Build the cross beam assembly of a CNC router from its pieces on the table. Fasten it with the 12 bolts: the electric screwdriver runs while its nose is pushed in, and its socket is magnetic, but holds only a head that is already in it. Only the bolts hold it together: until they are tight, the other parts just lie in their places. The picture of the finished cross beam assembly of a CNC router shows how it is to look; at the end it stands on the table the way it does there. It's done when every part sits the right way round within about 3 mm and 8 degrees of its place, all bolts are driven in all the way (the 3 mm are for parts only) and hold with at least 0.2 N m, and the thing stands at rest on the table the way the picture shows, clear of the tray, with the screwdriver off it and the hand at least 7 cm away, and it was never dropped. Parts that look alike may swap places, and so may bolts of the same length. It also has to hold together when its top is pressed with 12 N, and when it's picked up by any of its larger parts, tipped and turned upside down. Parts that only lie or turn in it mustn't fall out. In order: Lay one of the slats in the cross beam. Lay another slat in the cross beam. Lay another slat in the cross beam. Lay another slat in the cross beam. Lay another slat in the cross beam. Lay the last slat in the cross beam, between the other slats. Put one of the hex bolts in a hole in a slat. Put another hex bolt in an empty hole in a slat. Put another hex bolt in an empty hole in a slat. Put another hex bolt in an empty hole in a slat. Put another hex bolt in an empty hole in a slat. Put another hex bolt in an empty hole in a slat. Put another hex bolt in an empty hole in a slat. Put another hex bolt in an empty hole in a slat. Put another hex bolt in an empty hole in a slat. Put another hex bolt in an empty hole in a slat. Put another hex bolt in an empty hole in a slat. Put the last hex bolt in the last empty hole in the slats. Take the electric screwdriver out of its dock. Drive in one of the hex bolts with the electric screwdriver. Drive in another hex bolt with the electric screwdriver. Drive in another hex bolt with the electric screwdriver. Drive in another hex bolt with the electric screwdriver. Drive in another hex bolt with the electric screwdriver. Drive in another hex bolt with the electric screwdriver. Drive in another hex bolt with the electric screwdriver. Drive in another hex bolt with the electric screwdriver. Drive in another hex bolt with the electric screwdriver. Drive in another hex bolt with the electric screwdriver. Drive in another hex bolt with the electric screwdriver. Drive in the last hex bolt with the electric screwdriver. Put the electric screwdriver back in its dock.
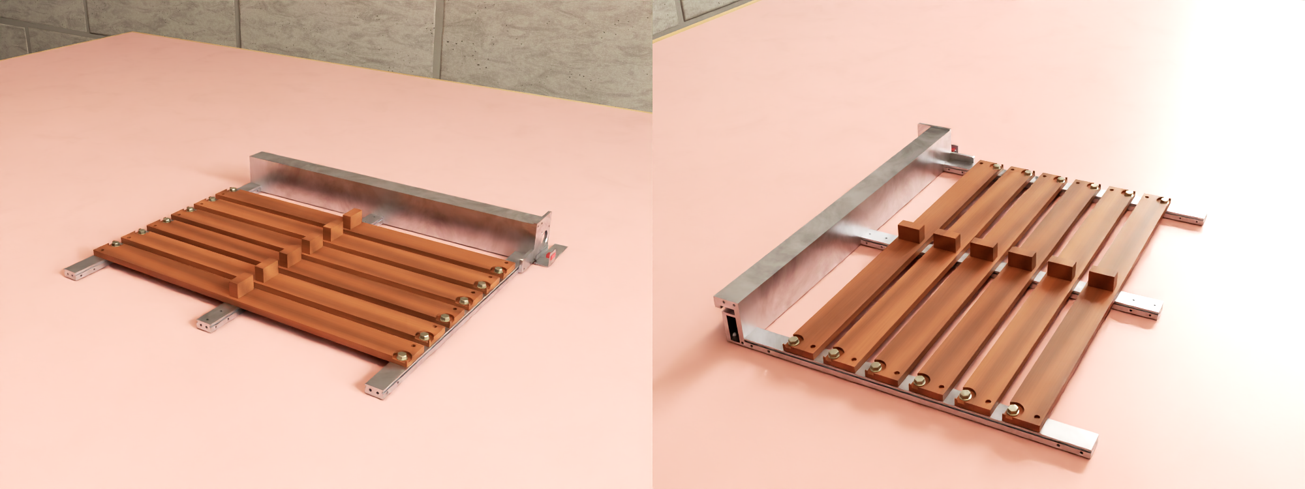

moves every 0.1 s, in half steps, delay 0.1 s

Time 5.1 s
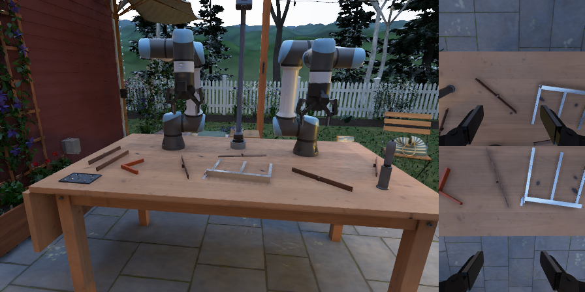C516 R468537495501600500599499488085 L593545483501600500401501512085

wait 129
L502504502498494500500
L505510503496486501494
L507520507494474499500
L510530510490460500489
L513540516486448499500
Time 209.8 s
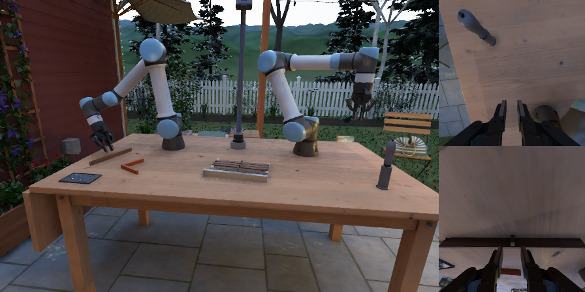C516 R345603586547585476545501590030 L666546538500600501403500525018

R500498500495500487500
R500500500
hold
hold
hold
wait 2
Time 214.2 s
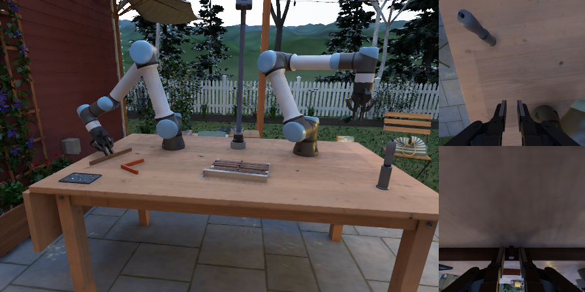C516 R345610586552582474545501590025 L666546538501600501403500525018

R500502500500500500497
hold
R500500500500500500473
hold
hold
hold
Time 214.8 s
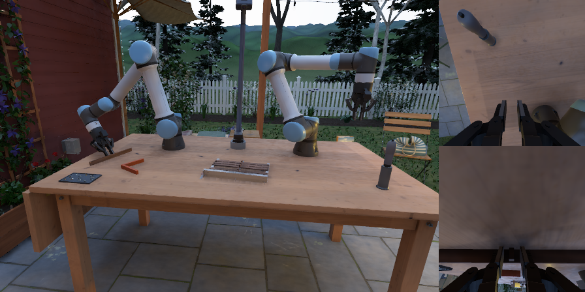C516 R345610586552582474545501590023 L666546538501600501403500525018

hold
hold
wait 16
R500494500
R502488500502500502500
R502482500506500509500
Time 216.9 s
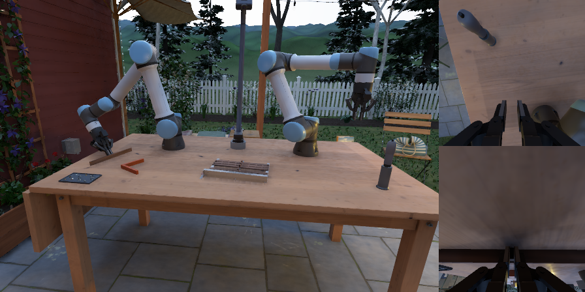C516 R345610586551582474545501589007 L666546538501600501403500525018

R506478497510500521500
R507478497516500534500
R509484494523498549500
R509492494528498560500
R511496496531500567500
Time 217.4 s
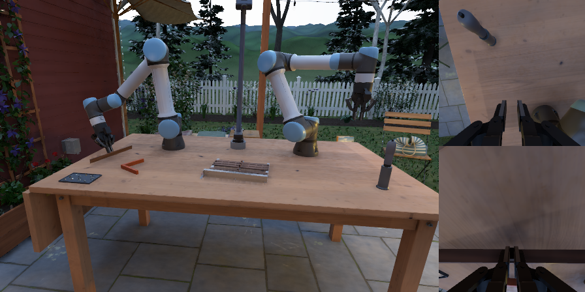C516 R347605586525596487544501590007 L666546538501600501403500525018

R511500496533500569500
R511500496534500571500
R509498494534500571500
R509498494533500569500
R511500494531500567500
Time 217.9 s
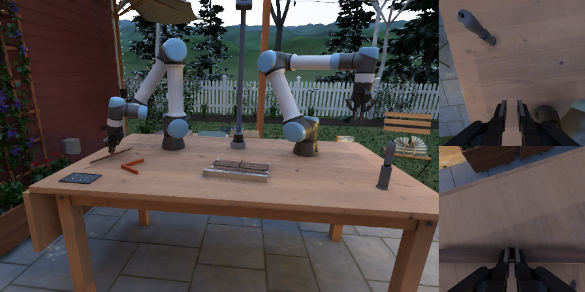C516 R350605585464592516543501590007 L666546538501600501403500525018

R511504494530498564500
R509510494526498554500
R509516496520500541500
R506518499513500526500
R504518497507500513500
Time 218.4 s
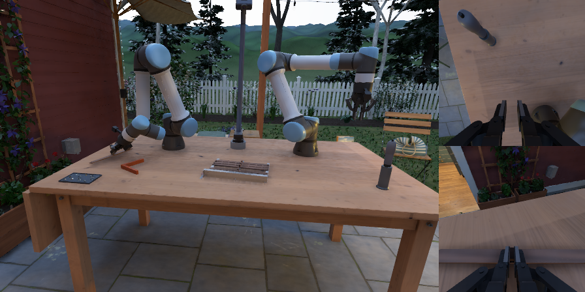C516 R353606583427560533542501591007 L666546538501600501403500525018

R502514498503500506500
hold
hold
hold
hold
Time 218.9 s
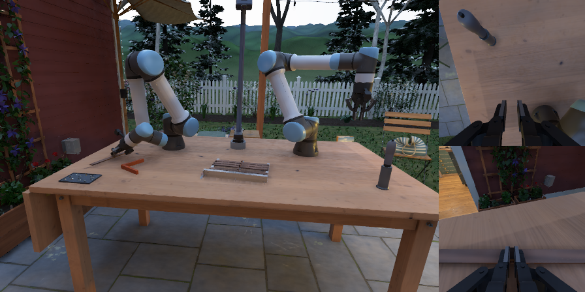C516 R353608583425557534542501591007 L666546538501600501403500525018

hold
R498502500
hold
R500504500
hold
R500502502
R500502502
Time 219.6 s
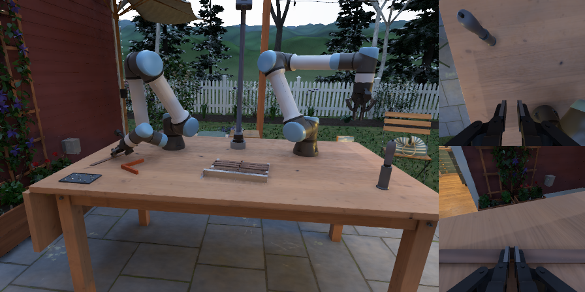C516 R353609583425557534542501591007 L666546538501600501403500525018

R500502500
hold
R500500500
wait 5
R500500500500500500515
hold
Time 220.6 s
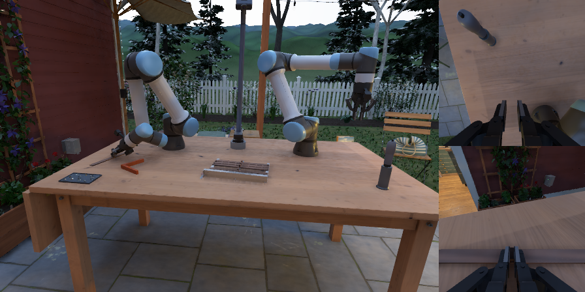C516 R353609583425557534542501591008 L666546538501600501403500525018

hold
hold
hold
R500496500500500498500
R500492500497500496500
R498486500493500487504
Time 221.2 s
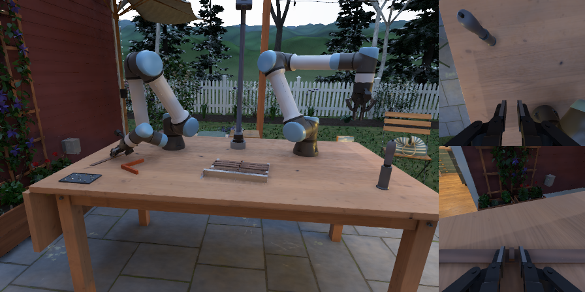C516 R353608583425557534542501591022 L666546538501600501403500525018

R496484501489500476500
R496482501482500459500
R496486501476502446500
R498486502470502436500
R498488502467500431504
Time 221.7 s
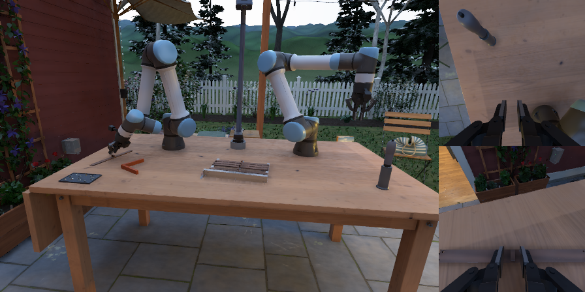C516 R352605583450583524543500590026 L666546538501600501403500525018

R500486502469500435500
R500488502473500444500
R500492502480500457500
R498496500486500470500
R498498500493500483500
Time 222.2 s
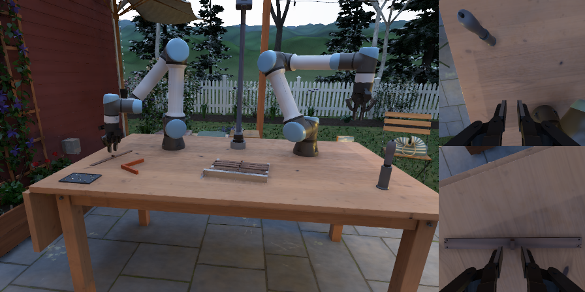C516 R351603584493600502543501590030 L666546538500600501403500525018

hold
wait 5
R500500500
hold
hold
hold
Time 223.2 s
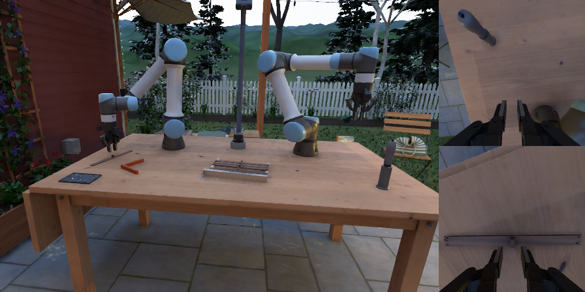C516 R351602584500600499543501590030 L666546538501600501403500525018

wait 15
R500500500500500500503
R500504500
R500510500500498500494
R500518502
R500522502
R500524502
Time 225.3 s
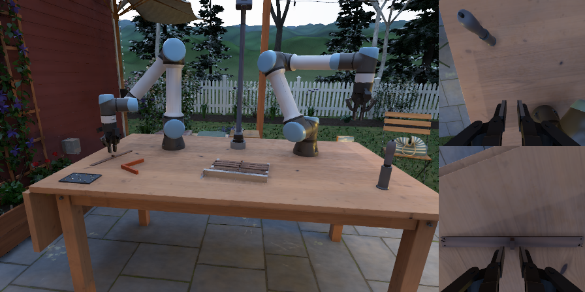C516 R351605584501600499543500590024 L666546538501600501403500525018

R500524500
R500520500
R500514502
R498506502500498500503
R500502500500498500503
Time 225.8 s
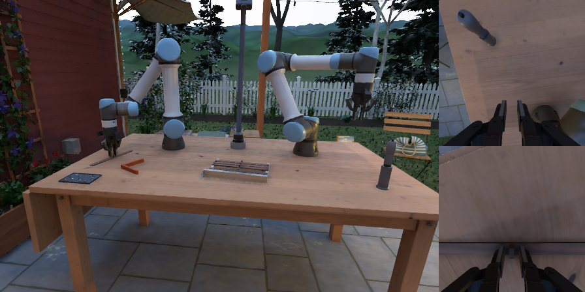C516 R351610584501600499543500590024 L666546538501600501403500525018

R500500500500500500495
R500500500500500500473
hold
hold
hold
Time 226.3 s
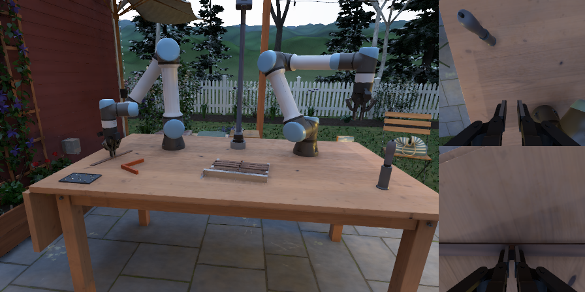C516 R351610584501600499542500591007 L666546538501600501403500525018

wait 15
R500498500
R500490500
R500480500
R504468499
R514458497500498500500
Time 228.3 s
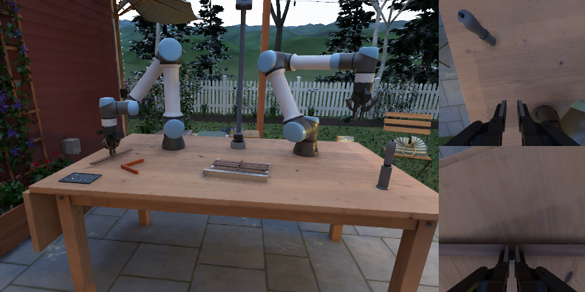C516 R351606584500600499542501591007 L666546538501600501403500525018

R529452493500494500500
R546456487500490500500
R568466483500484500500
R585478478500478498500
R595490474502474498500
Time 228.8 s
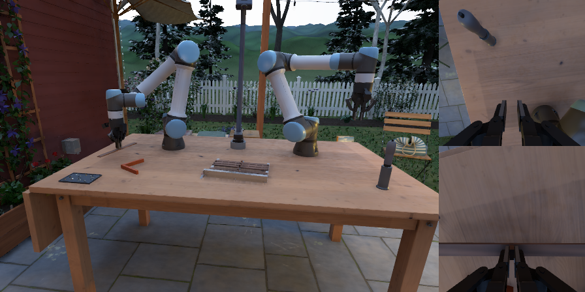C516 R366596581499600499531501595007 L666546538501600501403500525018

R601498473502470498500
R603500473500470498500
R603500473500470498500
R602502471500470498500
R604502470500470498500
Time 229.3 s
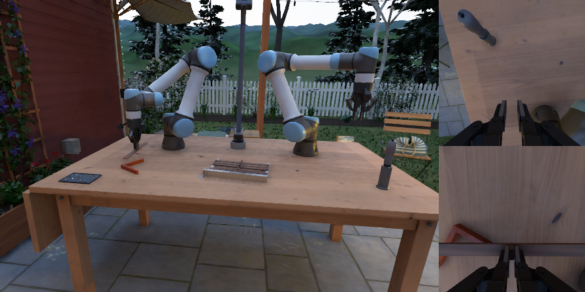C516 R391596574500600500506500600007 L666546538501600501403500525018

R605502472500470498500
R607502474498468498500
R605502474497468496500
R601500473499470496500
R600498469500470498500
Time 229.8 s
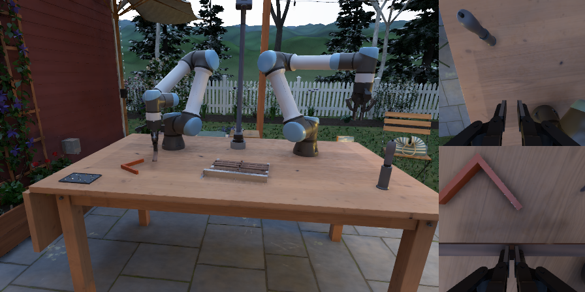C516 R422596566500600500475500597007 L666546538501600501403500525018

R602500469500470498500
R605502472500470498500
R603502473499470496500
R605500474499470496500
R605498472499470496500
